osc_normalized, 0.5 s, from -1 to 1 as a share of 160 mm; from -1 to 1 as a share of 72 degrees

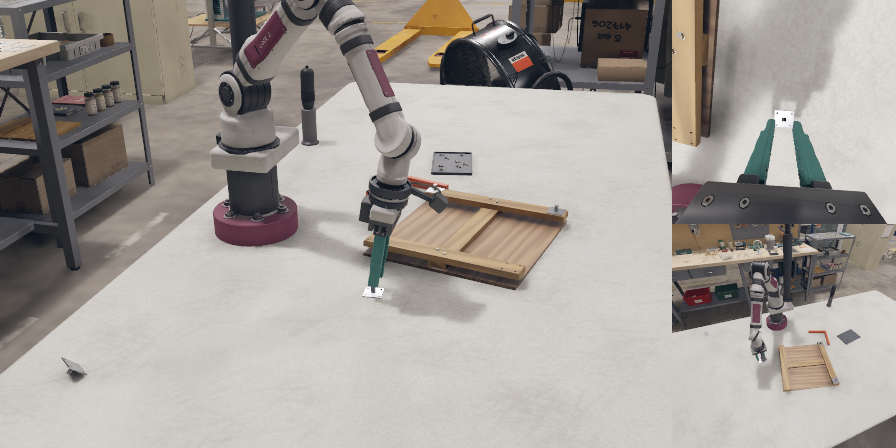R 308 -197 796, -15 -1 -99, 4 -100 0, 25. Camera 624 -1317 1419, -30 86 -41, 95 31 -4

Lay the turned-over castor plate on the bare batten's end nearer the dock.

[-0.020, -0.001, -0.102, 0.000, -0.019, -0.029, 0.45]
